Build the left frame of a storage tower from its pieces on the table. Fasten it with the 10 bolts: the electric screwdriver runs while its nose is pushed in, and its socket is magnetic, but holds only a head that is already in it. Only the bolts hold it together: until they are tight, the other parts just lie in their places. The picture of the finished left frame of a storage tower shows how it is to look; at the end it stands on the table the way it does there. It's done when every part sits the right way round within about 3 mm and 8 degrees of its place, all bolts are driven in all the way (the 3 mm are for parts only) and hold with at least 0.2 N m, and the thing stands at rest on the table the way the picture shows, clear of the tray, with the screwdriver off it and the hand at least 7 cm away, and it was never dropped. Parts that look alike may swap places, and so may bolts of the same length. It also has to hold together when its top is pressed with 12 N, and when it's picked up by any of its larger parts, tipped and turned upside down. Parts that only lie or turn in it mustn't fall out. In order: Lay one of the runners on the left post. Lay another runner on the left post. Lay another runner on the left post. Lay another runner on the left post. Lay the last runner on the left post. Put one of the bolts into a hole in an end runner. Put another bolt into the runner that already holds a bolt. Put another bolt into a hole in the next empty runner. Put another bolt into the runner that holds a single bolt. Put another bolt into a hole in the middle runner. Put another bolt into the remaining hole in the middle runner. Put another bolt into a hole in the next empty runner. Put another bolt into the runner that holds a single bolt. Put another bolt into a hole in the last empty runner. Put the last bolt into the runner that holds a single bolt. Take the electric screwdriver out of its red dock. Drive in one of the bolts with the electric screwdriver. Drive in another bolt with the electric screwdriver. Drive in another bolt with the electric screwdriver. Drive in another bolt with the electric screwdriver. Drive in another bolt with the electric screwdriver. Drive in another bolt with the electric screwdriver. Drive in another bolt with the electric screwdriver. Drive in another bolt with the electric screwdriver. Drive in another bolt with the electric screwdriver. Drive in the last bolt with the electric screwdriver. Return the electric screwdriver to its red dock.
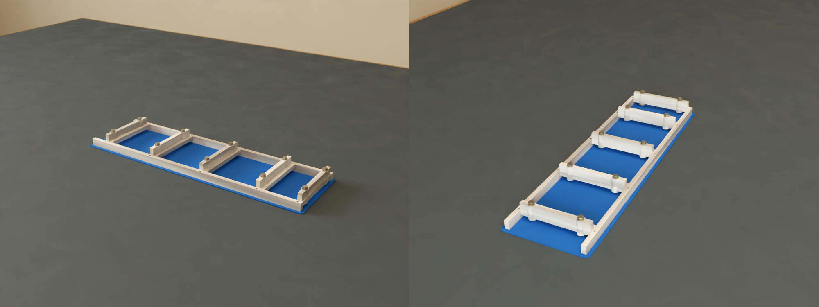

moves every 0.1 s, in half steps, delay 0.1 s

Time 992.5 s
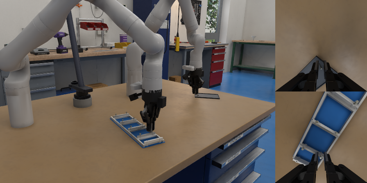C515 R514592456500600499548501588015e455463470 L593593596506600504451499587013e555443580

R500502500500438500500
R498500496500438500500
R501500496500438500500
R500500494500438500500
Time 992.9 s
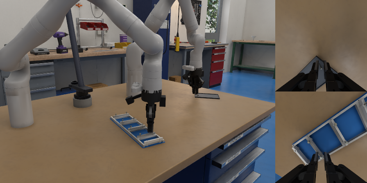C515 R514592454501600499504501600015e454463465 L593593596506600504451499587013e555443580

R500500497500438500500
R500500497500448500500
R501500499501460501485
R501500499501476501500
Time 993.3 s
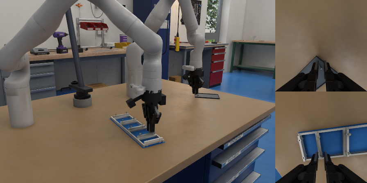C515 R514592453501600499461501592015e453463459 L593593596506600504451499587013e556443580

R501500499500490500500
hold
hold
hold
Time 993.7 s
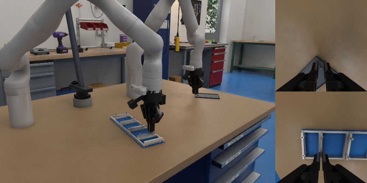C515 R514592453501600499451501587005e453464458 L593593596506600504451499587013e555443580

hold
hold
hold
hold
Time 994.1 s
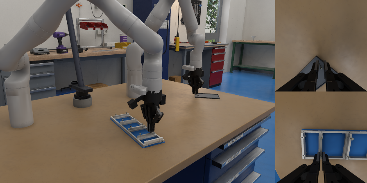C515 R514592453501600499451501587005e453464458 L593593596506600504451499587013e555443580

hold
hold
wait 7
R500502500500512500500
R500502503500526500500
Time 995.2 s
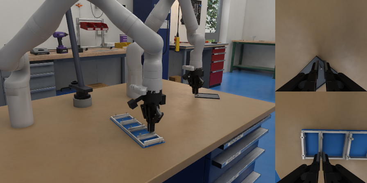C515 R514592453501600499451501587005e453464458 L593593596506600504451499587013e555443580

R500504503500542500500
R499504504500554500500
R499504504500562500500
R499504504500564500500
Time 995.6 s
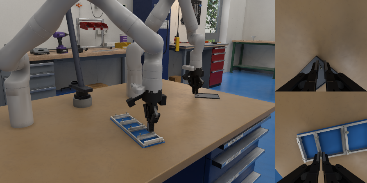C515 R514592453500600499478501597005e454463461 L593593596506600504451499587013e555443580

R502504504500562500500
R502504504500562500500
R501504501499564499500
R501504501499564499500
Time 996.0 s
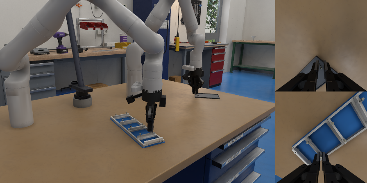C515 R514592455500600499524501597005e455463466 L593593596506600504451499587013e555443580

R501504501500562500500
R503504503500562500500
R504504501500564500500
R504504501500564500500e510506534
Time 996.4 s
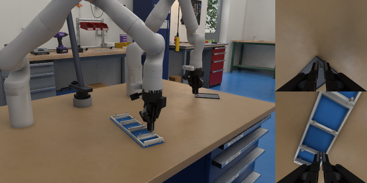C515 R514592456500600499565501576005e456463471 L593593596506600504451499587013e555443580

R503504500500564500500
R503504500497564500500
R503504500497564500500
R503504500500562500500
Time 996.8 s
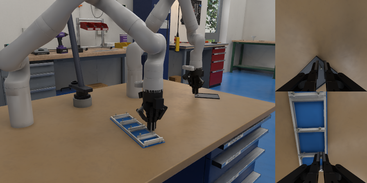C515 R515592457499600499592501539005e458464478 L593593596506600504451499587013e555443580

R503504500500562500500
R504502498500564500500
R504502498500564500500
R503504497500564500500
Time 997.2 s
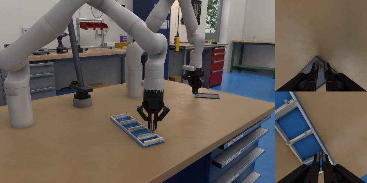C515 R517592457499600500600501493005e459466482 L593593596506600504451499587013e555443580

R503504497499562501500
R503504497499562501500
R503504497500564500500
R501504496500564500500
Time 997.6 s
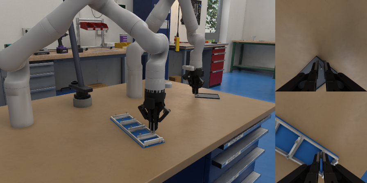C515 R518592457498600500586502450005e461468487 L593593596506600504451499587013e555443580

R501504496500562500500
R500504497500560500500
R500502497500560500500
R500502497499560501500
